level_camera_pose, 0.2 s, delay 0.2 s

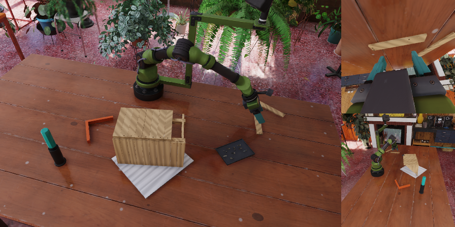R 459 829 853, 56 82 -8, 15 -1 99, 69. Camera 887, 2 70 72, 100 -2 0
R615707463556582492515499599069

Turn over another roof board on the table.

R618709465556582492515499599069
